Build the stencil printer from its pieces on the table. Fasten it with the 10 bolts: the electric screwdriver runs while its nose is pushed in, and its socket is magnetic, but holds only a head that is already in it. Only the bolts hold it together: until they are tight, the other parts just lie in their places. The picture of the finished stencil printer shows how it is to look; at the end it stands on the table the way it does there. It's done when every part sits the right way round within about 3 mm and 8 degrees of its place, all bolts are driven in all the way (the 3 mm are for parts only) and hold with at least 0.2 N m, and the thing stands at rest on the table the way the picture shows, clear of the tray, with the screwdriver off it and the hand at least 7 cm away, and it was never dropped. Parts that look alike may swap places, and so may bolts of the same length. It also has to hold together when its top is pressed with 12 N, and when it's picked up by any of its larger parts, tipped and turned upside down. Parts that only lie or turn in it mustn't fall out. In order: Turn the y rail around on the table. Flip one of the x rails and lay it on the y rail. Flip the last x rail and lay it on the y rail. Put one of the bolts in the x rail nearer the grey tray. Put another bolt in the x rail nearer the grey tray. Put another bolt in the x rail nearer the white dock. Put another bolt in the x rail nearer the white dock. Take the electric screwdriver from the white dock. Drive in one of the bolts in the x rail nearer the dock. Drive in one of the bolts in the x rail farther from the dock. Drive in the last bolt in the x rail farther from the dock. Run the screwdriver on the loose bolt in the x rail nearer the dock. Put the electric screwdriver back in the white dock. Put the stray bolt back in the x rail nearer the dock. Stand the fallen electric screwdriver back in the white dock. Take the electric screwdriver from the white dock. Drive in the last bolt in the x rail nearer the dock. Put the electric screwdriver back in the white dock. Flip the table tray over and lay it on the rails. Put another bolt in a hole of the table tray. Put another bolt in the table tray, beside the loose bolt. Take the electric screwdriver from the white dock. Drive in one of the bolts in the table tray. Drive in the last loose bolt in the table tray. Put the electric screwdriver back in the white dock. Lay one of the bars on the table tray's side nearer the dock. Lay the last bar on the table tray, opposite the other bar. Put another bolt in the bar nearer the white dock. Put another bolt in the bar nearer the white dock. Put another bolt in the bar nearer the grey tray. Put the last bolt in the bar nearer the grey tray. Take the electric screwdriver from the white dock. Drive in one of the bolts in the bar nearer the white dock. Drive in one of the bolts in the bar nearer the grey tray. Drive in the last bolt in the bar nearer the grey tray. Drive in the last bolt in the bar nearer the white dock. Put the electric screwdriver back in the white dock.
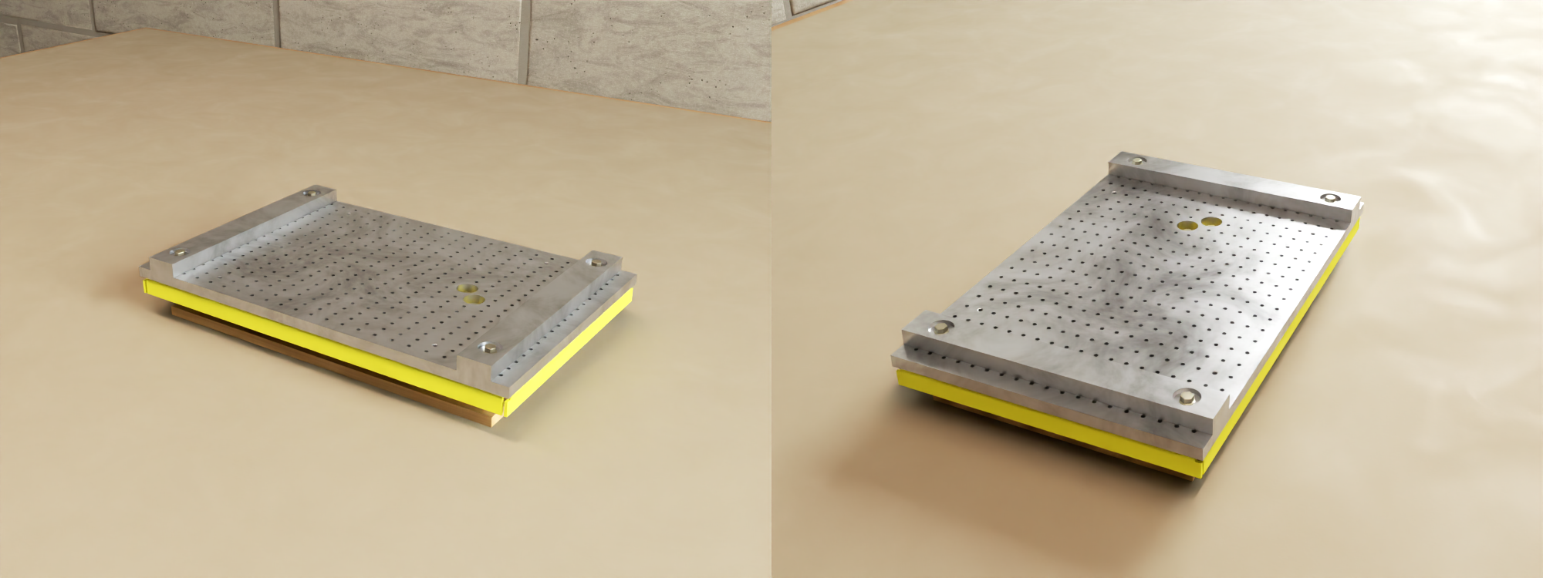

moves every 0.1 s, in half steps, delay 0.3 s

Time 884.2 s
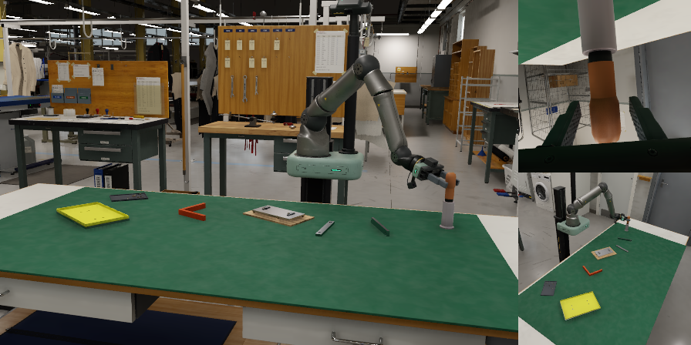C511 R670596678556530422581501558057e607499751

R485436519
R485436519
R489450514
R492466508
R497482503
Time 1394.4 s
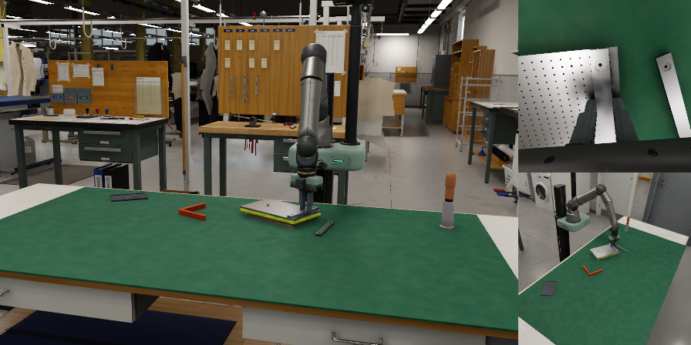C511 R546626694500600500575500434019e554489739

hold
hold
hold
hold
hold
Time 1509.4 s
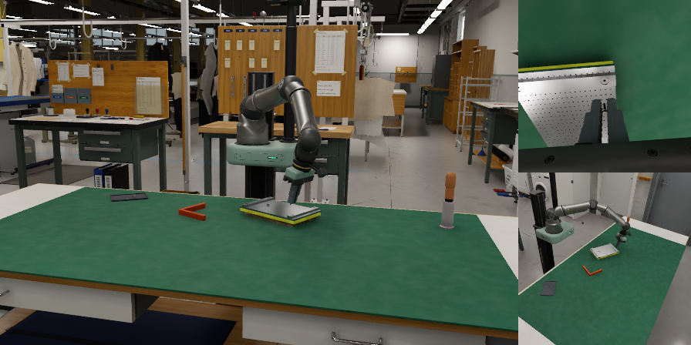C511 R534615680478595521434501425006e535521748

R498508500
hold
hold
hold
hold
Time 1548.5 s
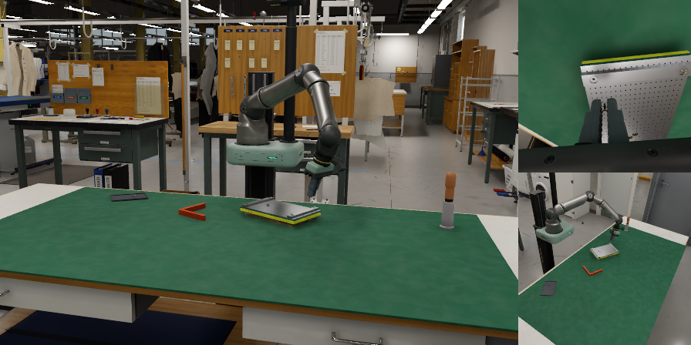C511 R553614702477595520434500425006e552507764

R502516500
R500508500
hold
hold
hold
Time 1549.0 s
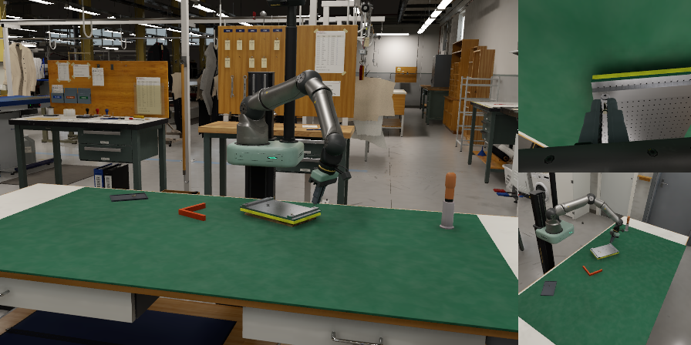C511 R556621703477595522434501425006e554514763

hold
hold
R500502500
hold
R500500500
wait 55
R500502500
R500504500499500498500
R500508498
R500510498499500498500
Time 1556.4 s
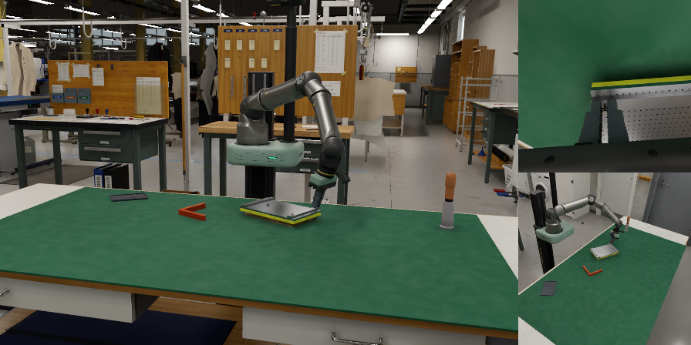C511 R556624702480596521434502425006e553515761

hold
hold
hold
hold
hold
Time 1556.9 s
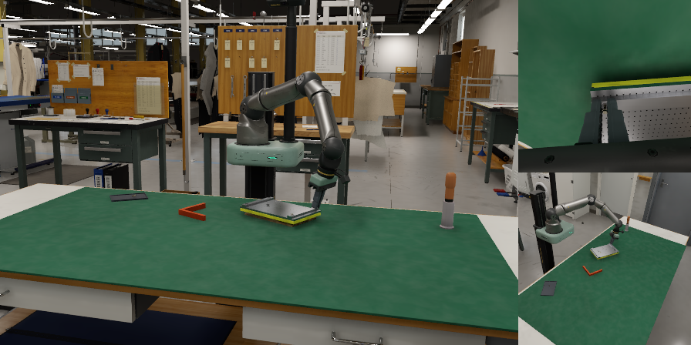C511 R556624702480596521434502425006e553515761

hold
R500502500
hold
R500502500500500500514
R500502500500500500505
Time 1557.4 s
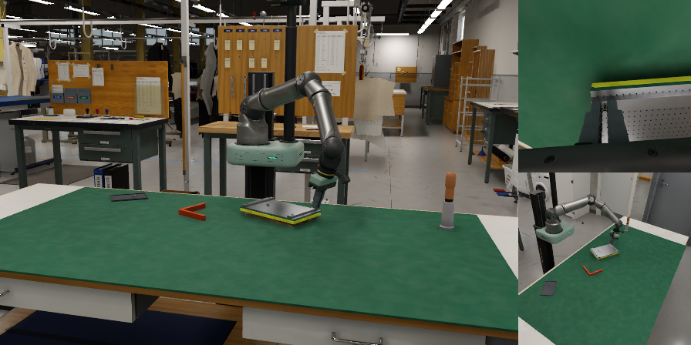C511 R556624702480596521434502425006e553515761

hold
hold
R500498500
R500486500
R500472500
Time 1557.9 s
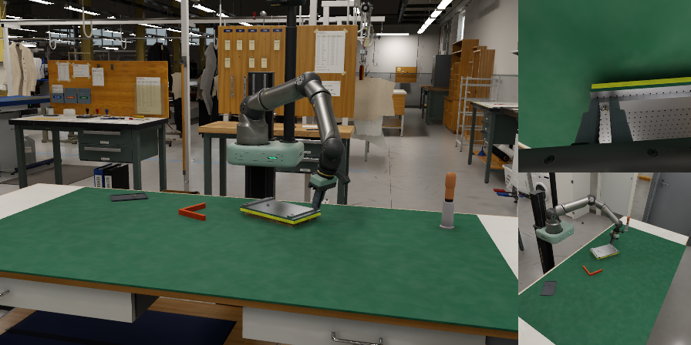C511 R556625702480596521434502425011e553515761

R500466500
R500470500
R500482500
hold
hold
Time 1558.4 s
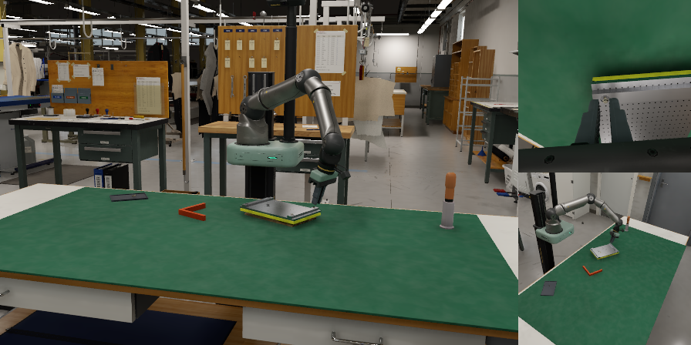C511 R556620702480596521434502425011e553512763

hold
hold
hold
hold
hold
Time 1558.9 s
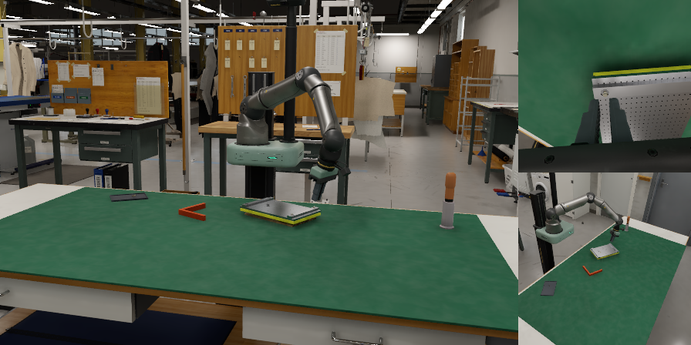C511 R556617702480596521434502425011e552511763

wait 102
R498500500
R492500500500502502500
R485498503497504503500
R472498506495506505500
R455500508492510506500
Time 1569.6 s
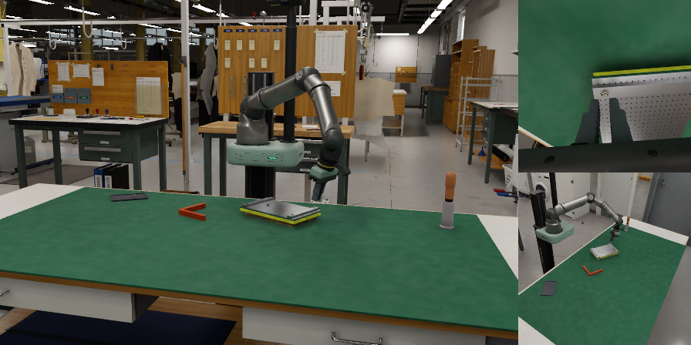C511 R556618702480596521434502425011e552511763

R437500508490514508500
R422498510487516511500
R411500512485518513500
R405500512483520512505
R400498513480522514500
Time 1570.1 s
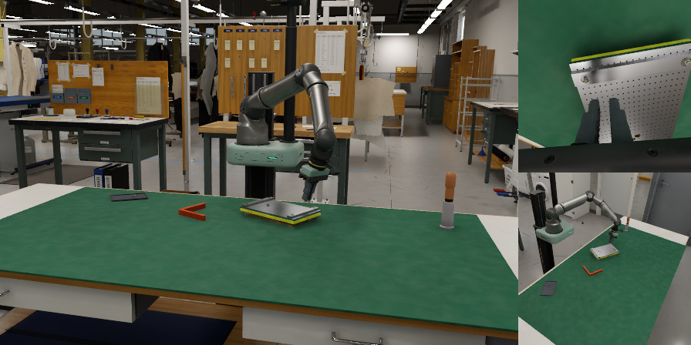C511 R546618704476596517428494431011e552506765

R402496516480522514497
R402498514481522512500
R401498512481520512500
R402498514479520511500e504502501
R404498514479520510500
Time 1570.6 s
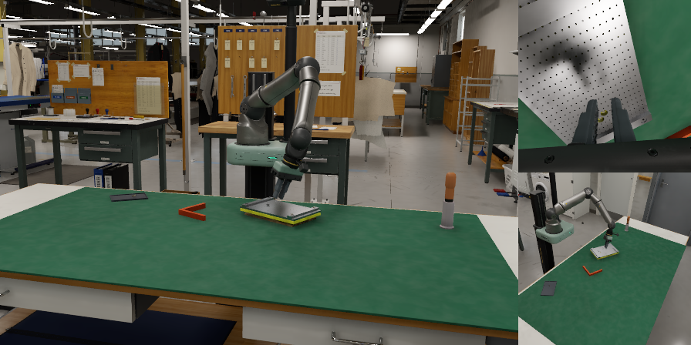C511 R519617707467594506418474449013e551500768

R404498514479520510500e507514496
R402500516479520510505
R406500517477520509500
R404498514477520509500
R408498517478520507497e472502479
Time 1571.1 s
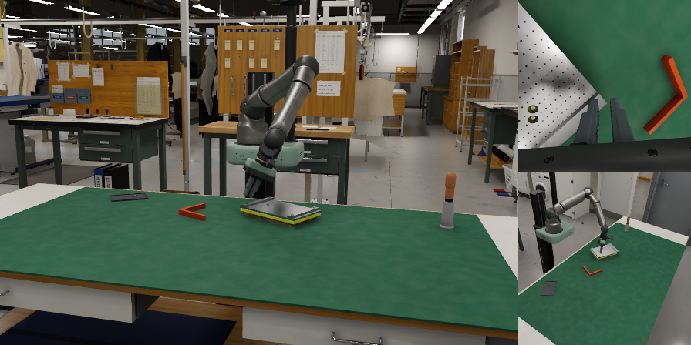C511 R491617711458591496413459473013e551500768

R409500520476518507500
R407500527476518507500
R407500538476518507500
R413500545474518504500
R418500553474518504500
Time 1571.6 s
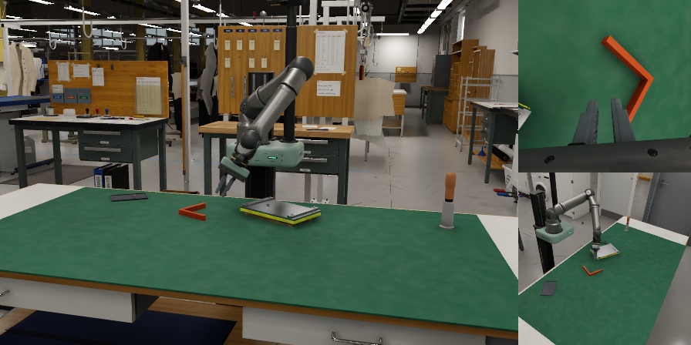C511 R465617716450585485414449500015e543500762

R423498558474518504504
R428498563475516502500e354464501
R427498565473516502500e342472510
R425500565473516502500e337484521
R427500567473514502500e334494533
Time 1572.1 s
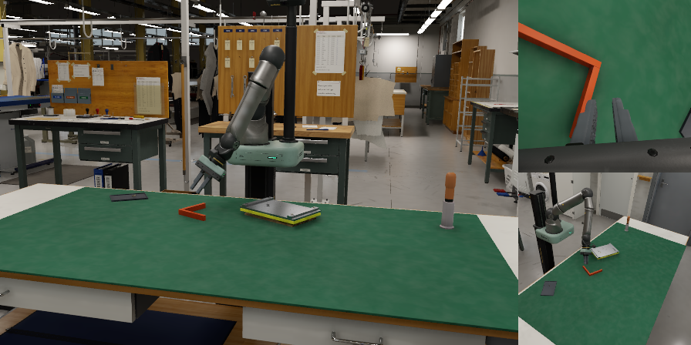C511 R441617729442577475419448528019e512490756

R426498569471514499500e337502546
R426498569471514499503e342508561
R426500569471514499500e346516579
R426500569471512499500e354520597
R426500571472512497497e364524614
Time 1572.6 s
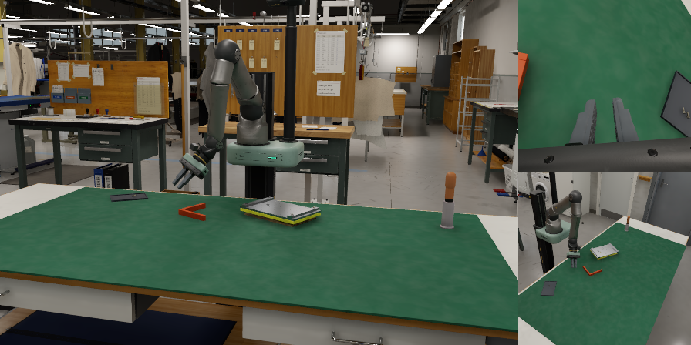C511 R420616747437569464426458552019e468486763

R426502571472512497500e375526631
R426502571472512497500e391530647
R425506567472510497500e409534657
R428510561474508498500e428540658
R435518550478508499500e446546641
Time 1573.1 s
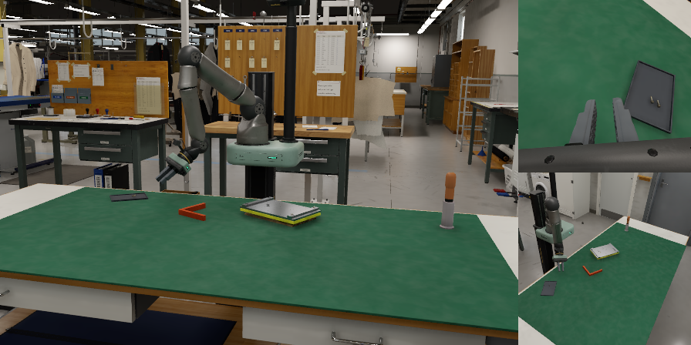C511 R400616766432558456433476570019e429491791

R442526538480506497500e461554620
R454534522486504497500e470556594
R466538513490502498500e475558570
R479538503e481556553
R490532500498500500500e488548542
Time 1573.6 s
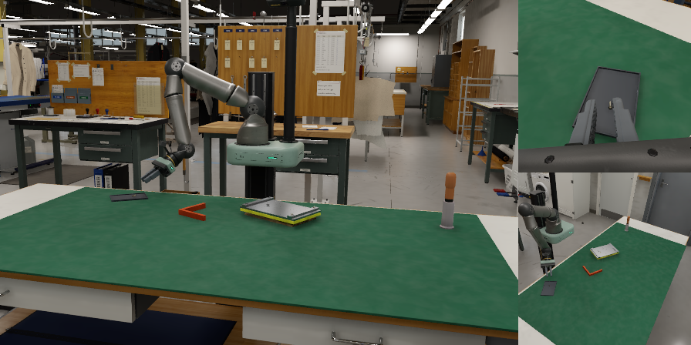C511 R381619780429548449439495579019e411503831

R494522499e493536531
R498514500e497524522
R500508500
R500502500
hold
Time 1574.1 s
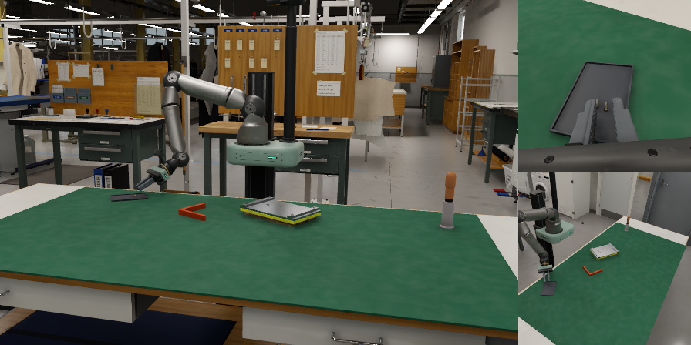C511 R375628782429547448440499580019e406517845

hold
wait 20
R500500500500500500503
R498502500
R497504497500502500490
R491510494500504500500
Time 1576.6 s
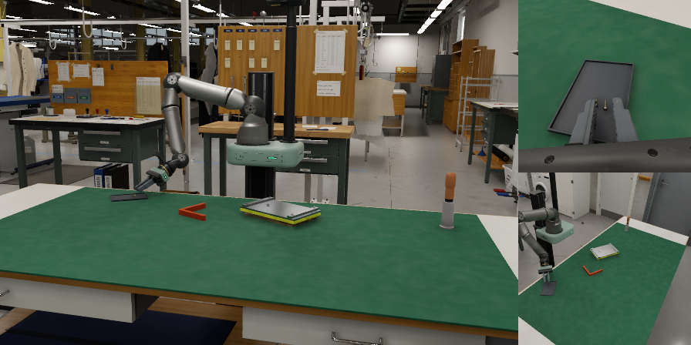C511 R375629782429547448440499580019e406518846

R488516491500506500489
R490516491
R493512494500502500500
R497508497500502500500
hold
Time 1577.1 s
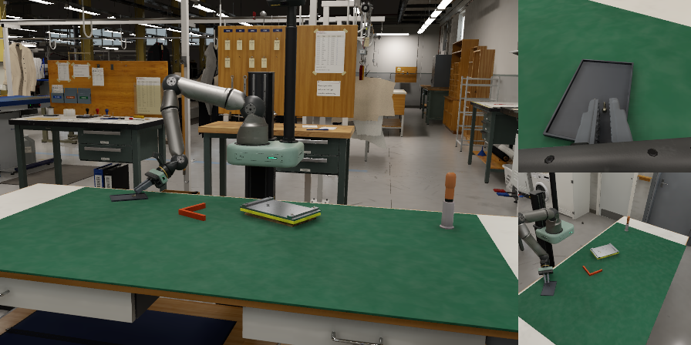C511 R374631780427547450443499582011e405520845

R498504500
hold
hold
hold
hold
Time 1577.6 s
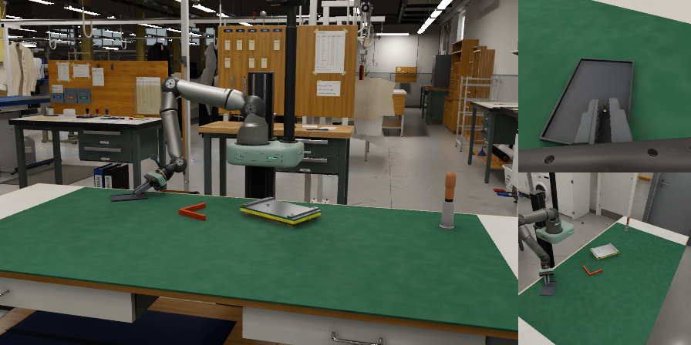C511 R372633779427546450444499583011e405523844

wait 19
R502504500
R502502500
hold
hold
hold
hold
hold
hold
hold
hold
R500500500500500500489
hold
hold
hold
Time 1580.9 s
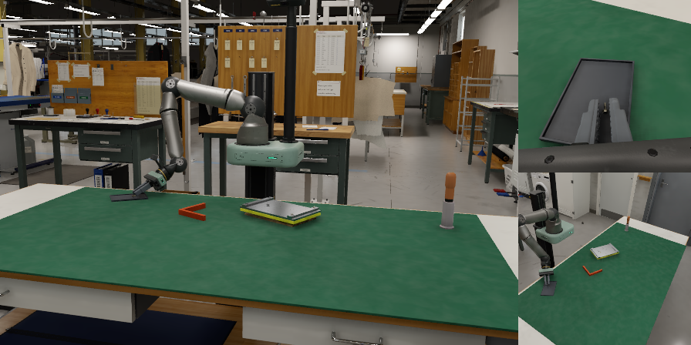C511 R372633779427546450444499583011e405523844

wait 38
R500498500
R500492500
R502484499502498500500
R504480499504498501500
R507474497508496502500
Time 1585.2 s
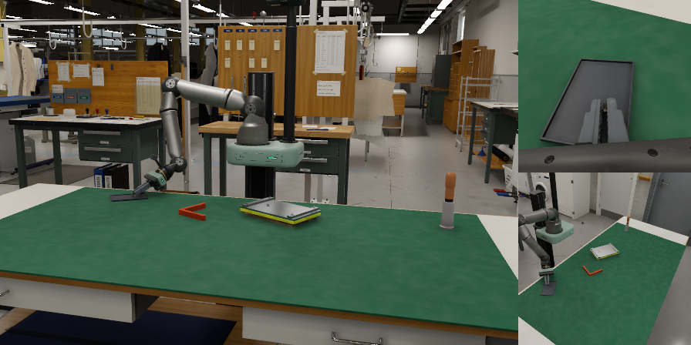C511 R372632779427546450444499583006e405522844

R510470494513492505500
R512466493517486506500
R514466493521484507500
R516468492525482508500
R517468488529480509500
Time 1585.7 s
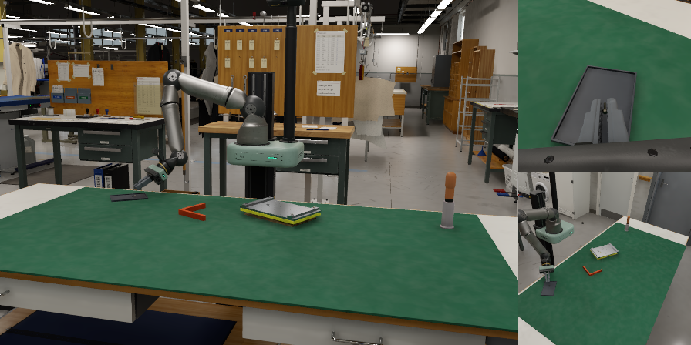C511 R375626778428548450439491579006e407515842

R517470490529480509500
R519472490526478510500
R523476489526478510500
R526480486526478510500
R526486484527476508500
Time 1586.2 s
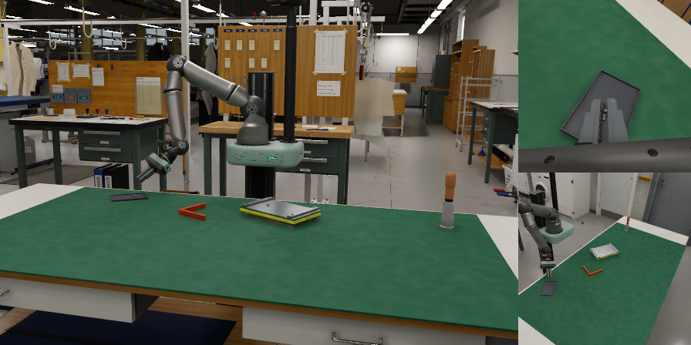C511 R379617776433555450428468561006e413499832

R528492484527476508500
R531496483526476510500
R531498481524476510500
R533500481524476510500
R533502483524474510500
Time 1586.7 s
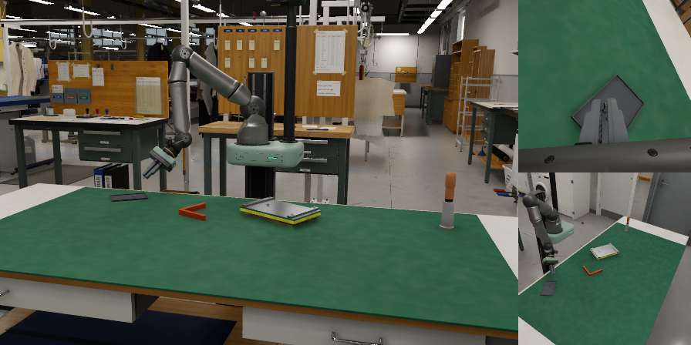C511 R387613772439562451421448533006e421488822

R533500481525474508500
R533500483523474507500
R533500481522474509500
R533500483522472509500
R533500483522472509500
